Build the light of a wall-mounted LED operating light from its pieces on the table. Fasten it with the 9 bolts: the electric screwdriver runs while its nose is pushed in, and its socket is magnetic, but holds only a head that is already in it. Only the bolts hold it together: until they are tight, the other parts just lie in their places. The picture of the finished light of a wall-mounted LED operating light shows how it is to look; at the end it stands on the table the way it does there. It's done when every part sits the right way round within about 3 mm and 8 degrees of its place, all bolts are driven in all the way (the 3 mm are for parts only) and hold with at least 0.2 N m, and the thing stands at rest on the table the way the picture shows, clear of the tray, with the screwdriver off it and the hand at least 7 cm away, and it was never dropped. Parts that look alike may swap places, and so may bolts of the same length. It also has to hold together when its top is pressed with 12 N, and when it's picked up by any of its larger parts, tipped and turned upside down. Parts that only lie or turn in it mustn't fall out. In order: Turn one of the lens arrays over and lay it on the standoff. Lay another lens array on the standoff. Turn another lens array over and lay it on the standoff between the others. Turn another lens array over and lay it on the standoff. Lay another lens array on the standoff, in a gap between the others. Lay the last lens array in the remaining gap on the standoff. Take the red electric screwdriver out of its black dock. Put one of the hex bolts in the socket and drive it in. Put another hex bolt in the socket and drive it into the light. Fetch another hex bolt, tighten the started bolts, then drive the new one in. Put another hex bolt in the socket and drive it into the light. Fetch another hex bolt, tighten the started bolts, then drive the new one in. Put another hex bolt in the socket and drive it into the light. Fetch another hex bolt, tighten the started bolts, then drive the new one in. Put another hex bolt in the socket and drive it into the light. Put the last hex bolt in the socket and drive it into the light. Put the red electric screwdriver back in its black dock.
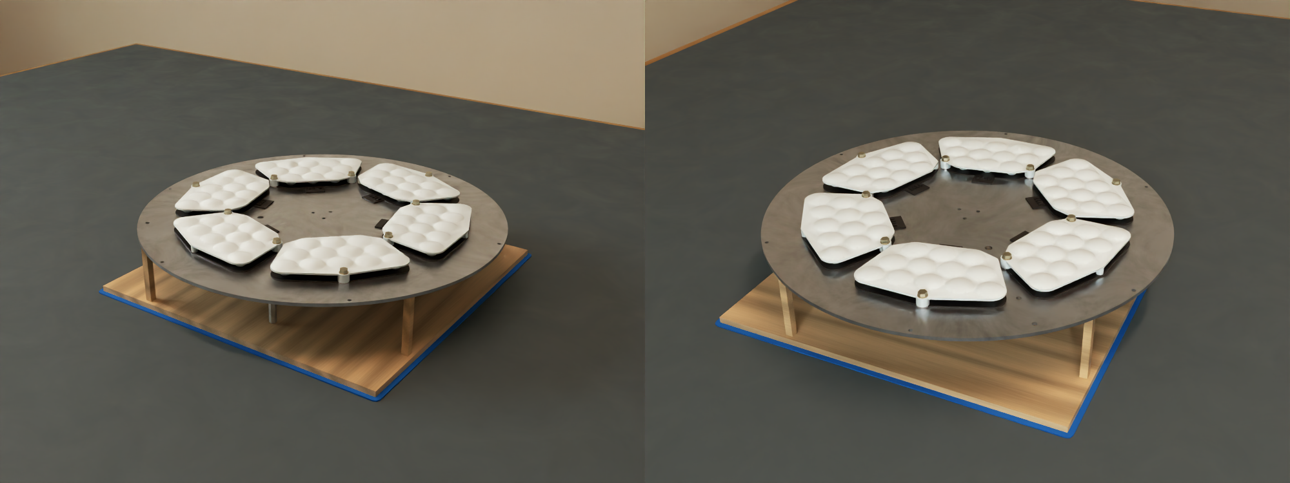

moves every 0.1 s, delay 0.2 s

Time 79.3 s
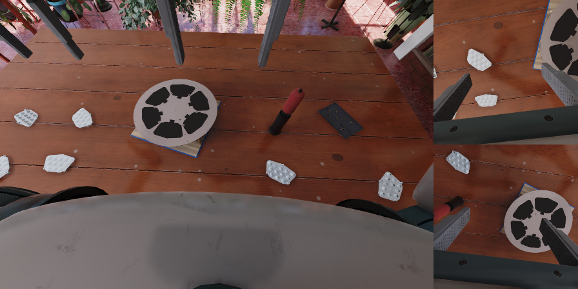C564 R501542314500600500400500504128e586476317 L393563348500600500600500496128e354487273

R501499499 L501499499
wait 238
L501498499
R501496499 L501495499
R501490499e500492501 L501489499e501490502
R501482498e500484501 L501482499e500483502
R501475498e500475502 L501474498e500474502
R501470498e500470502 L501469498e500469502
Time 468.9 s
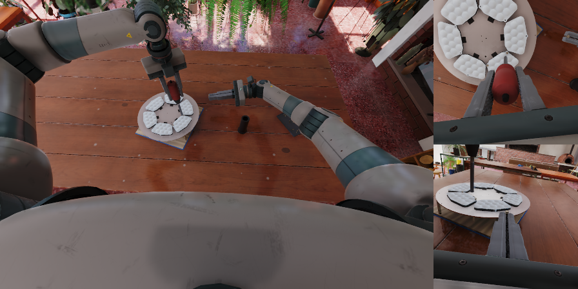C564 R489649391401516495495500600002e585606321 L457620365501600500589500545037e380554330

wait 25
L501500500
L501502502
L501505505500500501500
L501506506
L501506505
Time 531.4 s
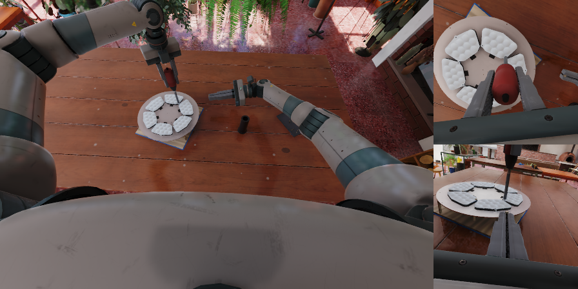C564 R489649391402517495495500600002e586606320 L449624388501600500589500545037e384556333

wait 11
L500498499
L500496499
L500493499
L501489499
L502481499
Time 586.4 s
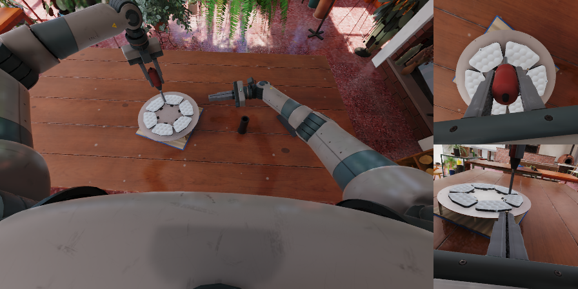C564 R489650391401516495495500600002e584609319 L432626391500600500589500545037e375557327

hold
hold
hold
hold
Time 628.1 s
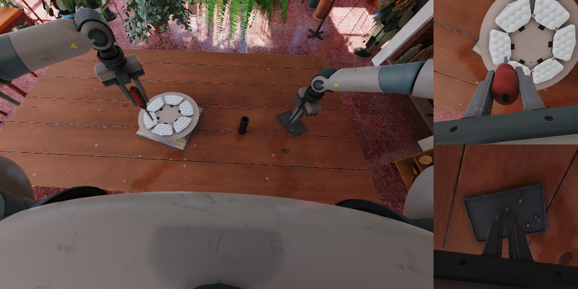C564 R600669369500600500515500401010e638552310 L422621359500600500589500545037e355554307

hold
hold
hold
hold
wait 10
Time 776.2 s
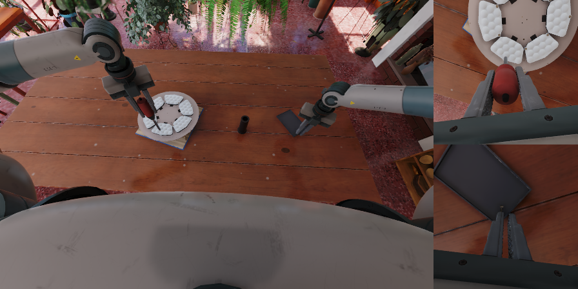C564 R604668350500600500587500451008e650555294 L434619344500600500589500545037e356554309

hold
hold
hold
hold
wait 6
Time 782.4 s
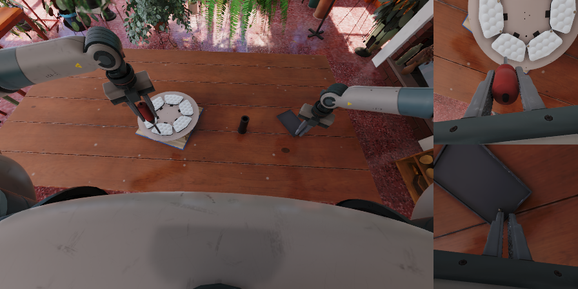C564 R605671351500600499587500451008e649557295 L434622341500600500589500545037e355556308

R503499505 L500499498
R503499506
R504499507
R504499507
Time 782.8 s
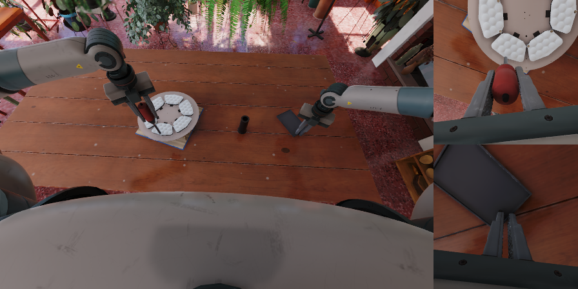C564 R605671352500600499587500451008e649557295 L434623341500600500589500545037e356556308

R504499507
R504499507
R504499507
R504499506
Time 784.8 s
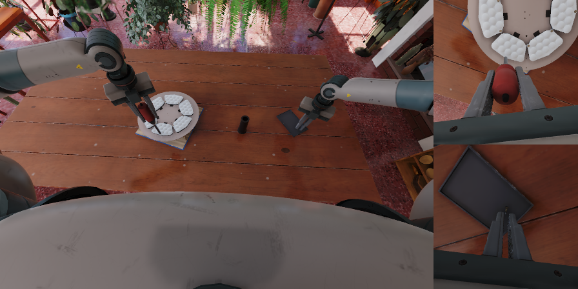C564 R605668358500600499587500451008e647557298 L434623341500600500589500545037e355556308

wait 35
R500501499
R500504500
R500507500
R500508500
R500506500
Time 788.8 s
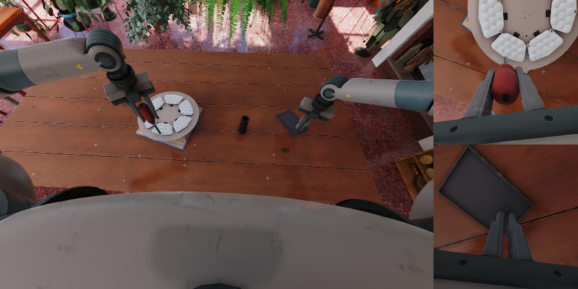C564 R605668358500600499587500451008e647557298 L434623341500600500589500545037e356556308

R500504500
R500502500
R500502499
hold
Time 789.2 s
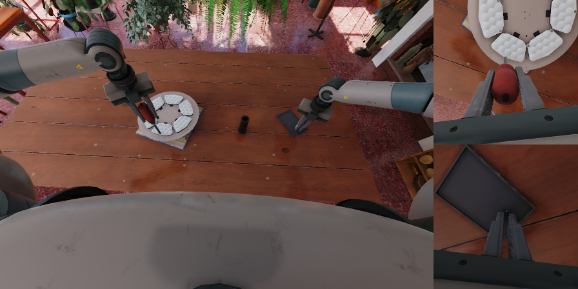C564 R606671358500600499587500451008e646558299 L434623341500600500589500545037e355556308

hold
R500499499
R500499499500500500503
R500499499500500500503
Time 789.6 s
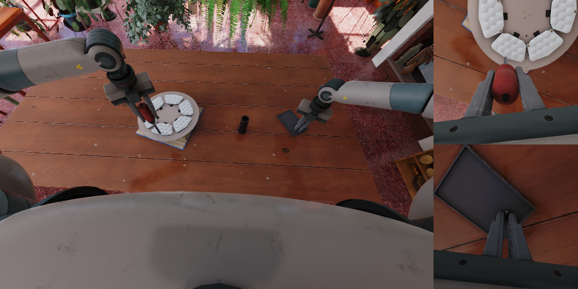C564 R606672358500600499587500451008e646559299 L434623341500600500589500545037e356556308

R500499499500500500503
R500499499501500500503
R500499499501500500503
R500499499500500500503
R500499499500500500495e497498504
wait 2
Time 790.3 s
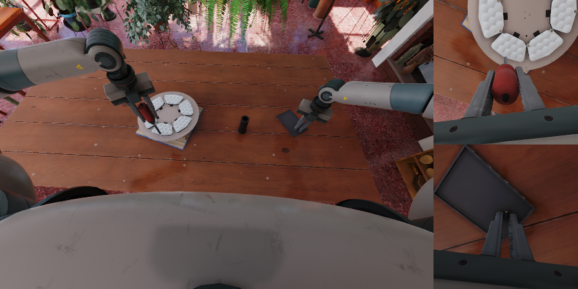C564 R606672358500600500587500451011e647559298 L434623341500600500589500545037e355556308

hold
hold
R500498501
R500499502
hold
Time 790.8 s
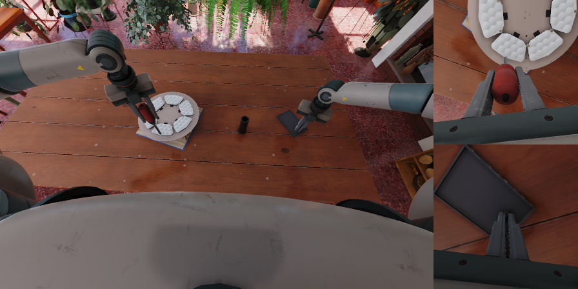C564 R606673358500600500587500451003e646559299 L434624341500600500589500545037e356557308

R500500500
hold
R500500499500500500495
hold
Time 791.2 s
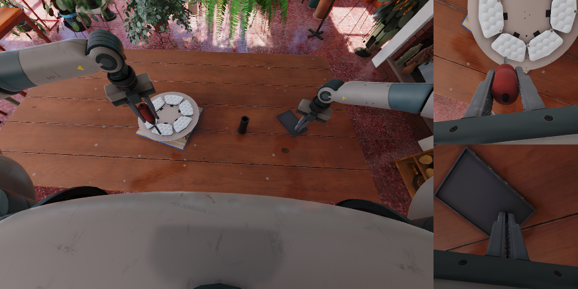C564 R606673359500600500587500451003e646559299 L434624341500600500589500545037e356557308

R500499499
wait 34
L499500500
L499501500
hold
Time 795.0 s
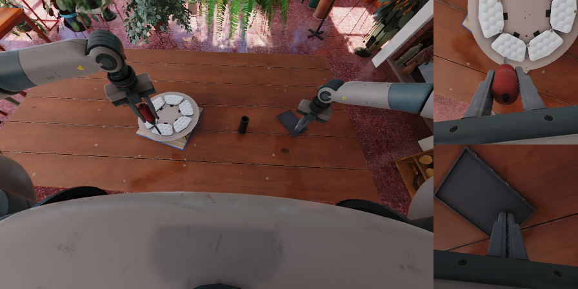C564 R606673359500600499587500451002e646559299 L434623341500600500589500545037e356557308

L499500499
L500501499
L500502499
hold
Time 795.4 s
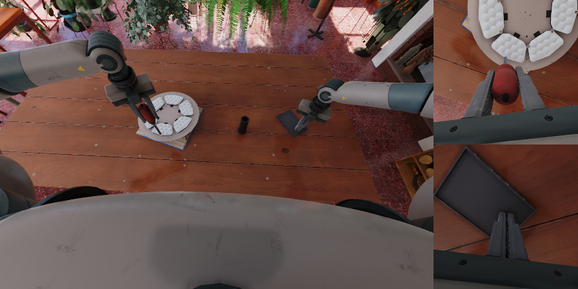C564 R606673359500600499587500451002e646559299 L433624341500600500589500545037e355557308

hold
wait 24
R500497499 L500500499
R500494499 L500501499
R495489501500498501500 L500503498
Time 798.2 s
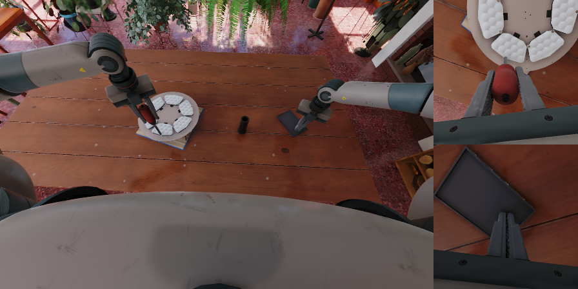C564 R606673359500600499587500451002e646559299 L433625341500600500589500545037e355557308

R489484503500495504500 L500504498
R475483507500488508500 L499505499
R461484510501480513500 L499504499
R446487514503473518500 L499504499
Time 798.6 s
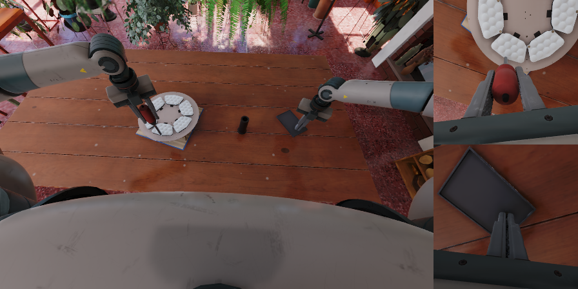C564 R605671359499600500588500452002e646558299 L433625342500600500589500545037e355558308

R436490517505468522500
R429490518507465524500e485516516
R426490518510465525500
R426489519513465525500 L499503499
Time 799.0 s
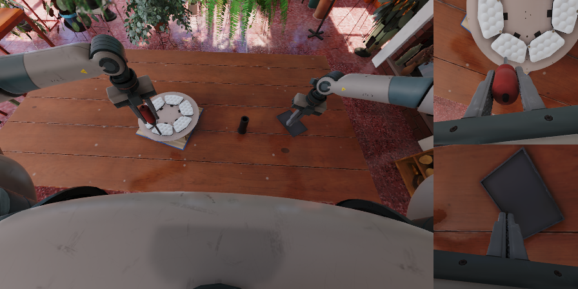C564 R592666363485599499595514473002e644559302 L433626342500600500589500545037e355558308

R426490519515466526500
R427490519517467526500 L500503499
R429490519519469526500
R429489519522471526500
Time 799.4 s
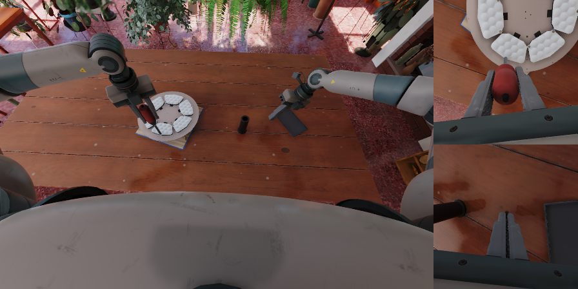C564 R569663369459591498590541514002e638566307 L433625342500600500589500545037e355558308

R430488518524472526500 L499503499
R430487518526474526500
R431487519528476526500 L499503499
R430487520529478526500
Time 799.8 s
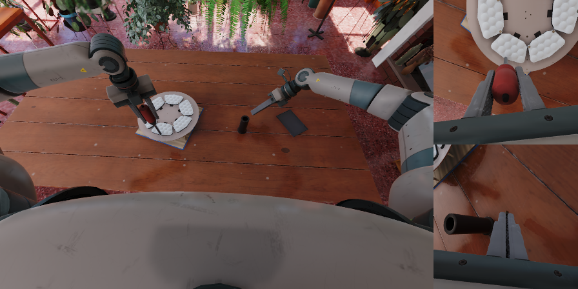C564 R542659376433574496559557557002e630579311 L433626342500600500589500545037e356558308

R430487520530480526500 L500503499
R430486520532482526500
R431486520533485527500 L500503499
R435486518532488525500 L500503499
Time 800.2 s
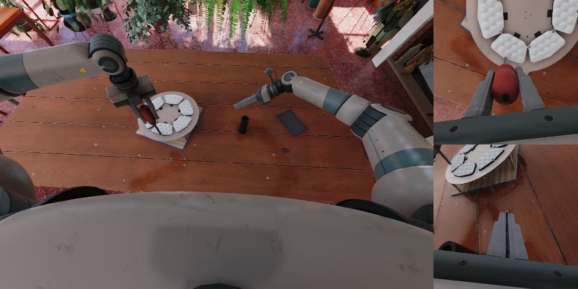C564 R523656382417556495528549582002e615594314 L433626342500600500589500545037e355558308

R441488516530491523500
R454490513525494518500 L500503499
R467494508518496513500
R481496505511498508500 L500503498
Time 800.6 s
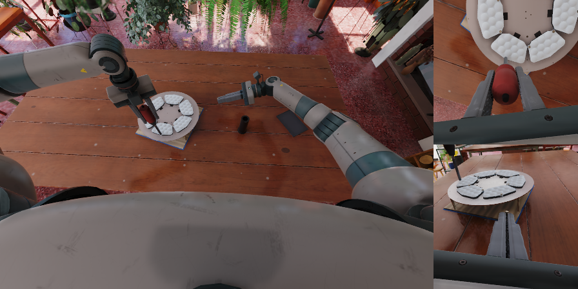C564 R498651389404528495500517599002e594607317 L434626342500600500589500545037e356558308

R490498501
L500503498
hold
L500504499
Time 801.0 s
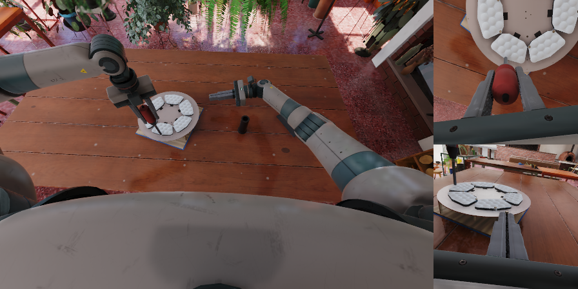C564 R490650391402517495495501600002e583610319 L434626342500600500589500545037e356558308

hold
hold
hold
hold
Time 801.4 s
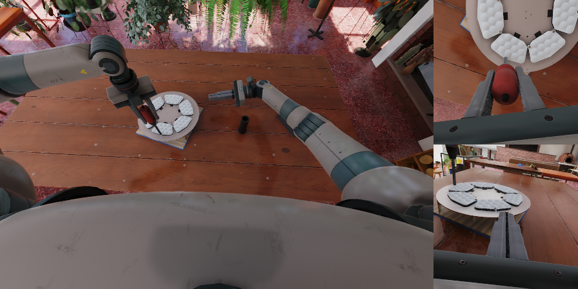C564 R489650392402517495495500600002e582610319 L434626342500600500589500545037e356558307

hold
hold
hold
hold
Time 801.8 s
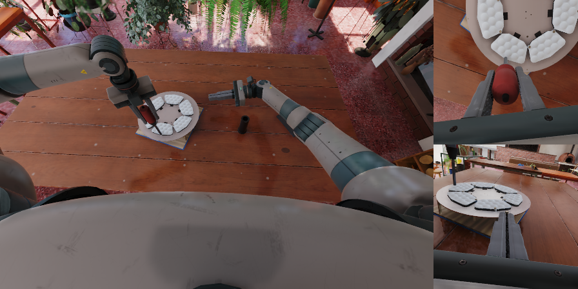C564 R489650392402517495495500600002e582610319 L434626342500600500589500545037e356558308

hold
L500504499
L500503499
hold
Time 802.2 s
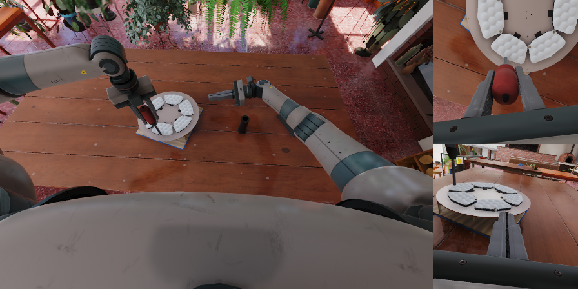C564 R489650392402517495495500600002e582610319 L434627342500600500589500546037e356558307

hold
hold
hold
hold
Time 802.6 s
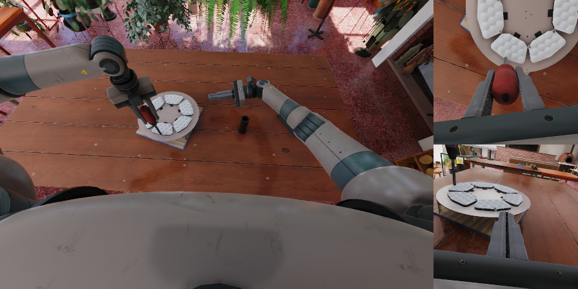C564 R489650392402517495495500600002e582610319 L434627342500600500589500545037e356558308

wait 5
L500502499
L500500499
L500498499
L500495500
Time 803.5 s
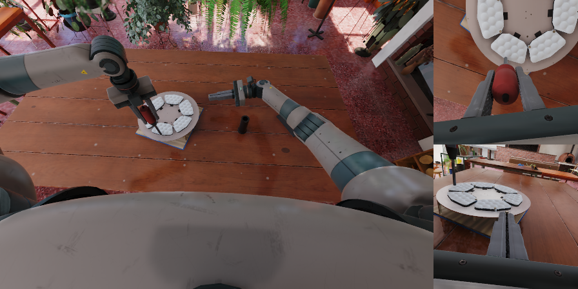C564 R489650392402517495495500600002e582610319 L434627342500600500589500545037e356558308

L500489500
L501482501
L506475505
L514472511
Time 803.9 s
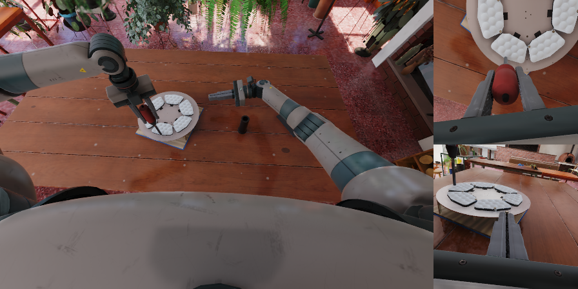C564 R489650392402517495495500600002e582610319 L434625341500600500589500545037e356558307

L525474520
L535480529
L542484537e541494542
Re498496504 L547488541
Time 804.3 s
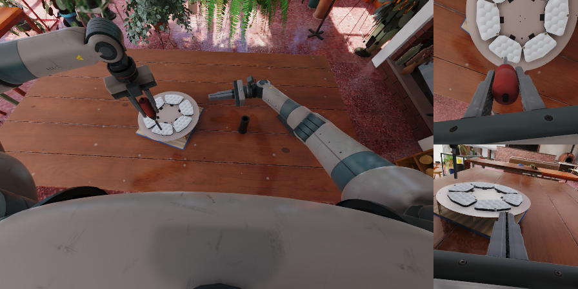C564 R489649391402517495495500600002e583610319 L437618345500600500589500545037e359555312

L549489542
L549491542
L550491542
L549490543
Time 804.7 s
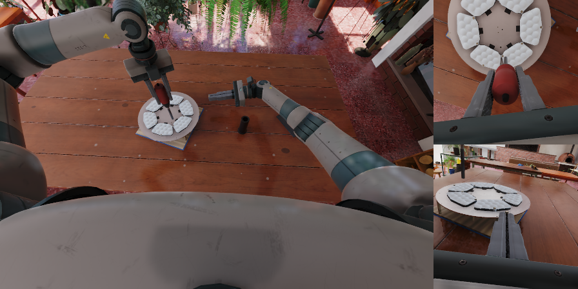C564 R489650391401516495495500600002e583610319 L449615356500600499589501545037e373554325

L549490543
L548490542
L547492541
L546493540
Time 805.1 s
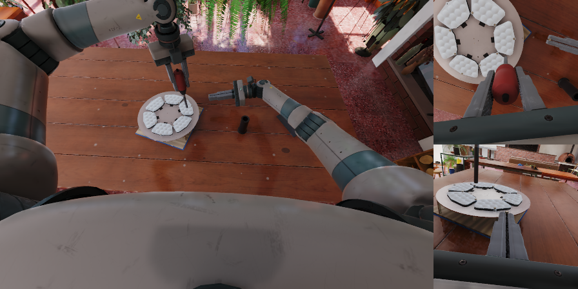C564 R489649391402517495495500600002e583609319 L466611372500600499589501545037e390553337

L540497535
L532501528
L522505519
L512506510
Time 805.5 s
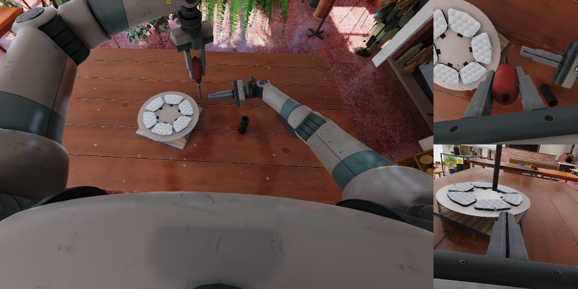C564 R489650391402517495495500600002e583609318 L481610385500600499589501545037e407551344

L505505504
hold
hold
hold
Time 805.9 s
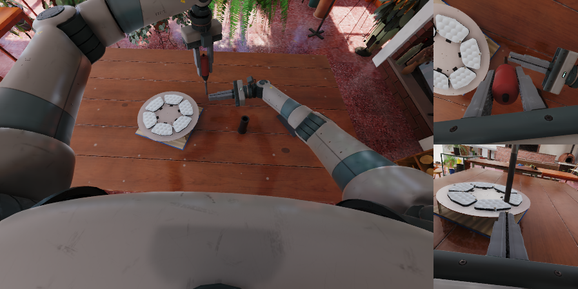C564 R489649391401516495495500600002e583609318 L487612390500600500589500545037e414551346

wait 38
L502499499
L503501499
L505504499
L506505500
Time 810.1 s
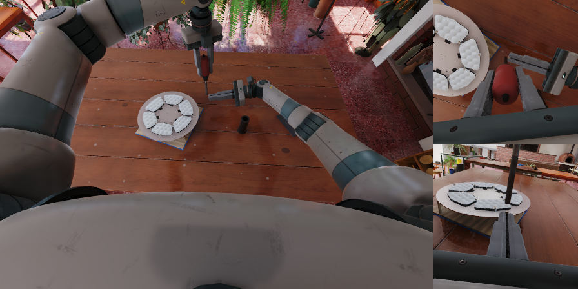C564 R489650391402517495495500600002e583609318 L487612391500600500589500545037e415552346

L506505500
L505503499
L503502499
hold
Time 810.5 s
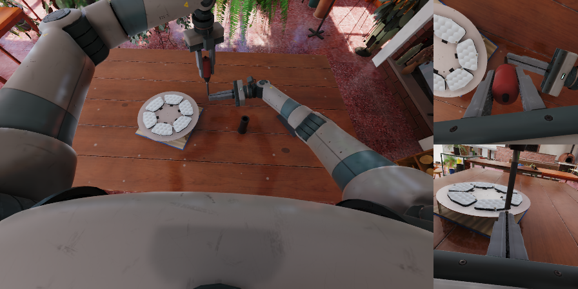C564 R489650391402517495495500600002e583609318 L489614391500600500589500545037e416553346

R500497499 L500500499
hold
hold
hold
R500497498
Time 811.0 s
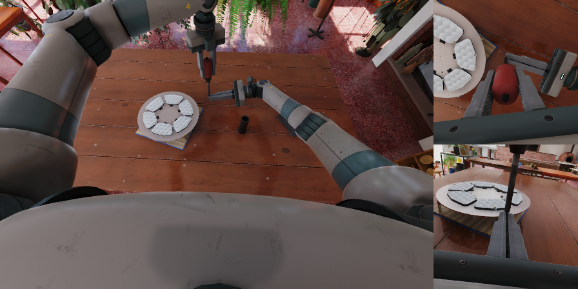C564 R489650391402517495495500600002e583609319 L490615391500600500589500545037e417553347

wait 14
L499499499
hold
L498499499
L499501499
L499503499501500500500
L500504499
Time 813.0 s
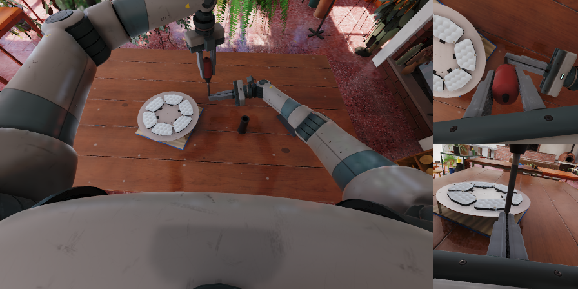C564 R489650391402517495495500600002e583609318 L489615391500600500589500545037e417553347

L500505499
hold
hold
hold
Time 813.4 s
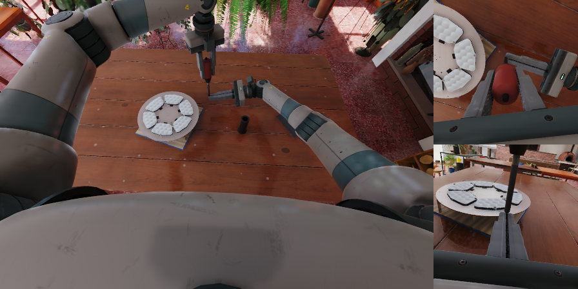C564 R489650391402517495495500600002e583609318 L489616391501600500589499545037e416554346

hold
L500498499
L500496499
L501496499
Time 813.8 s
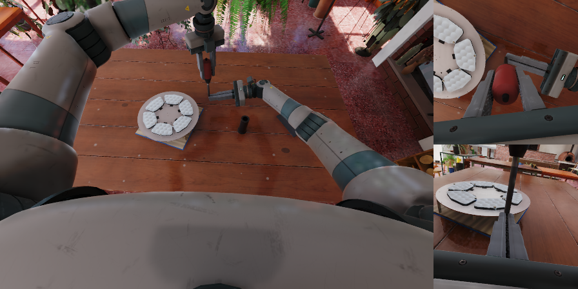C564 R489650391402517495495500600002e583609318 L489616391500600500589500545037e416554346

hold
hold
hold
hold
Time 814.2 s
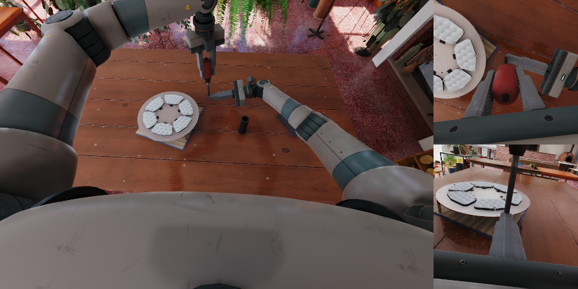C564 R489649391402517495495500600000e583609319 L489615391500600500589500545037e416553347

hold
hold
hold
hold
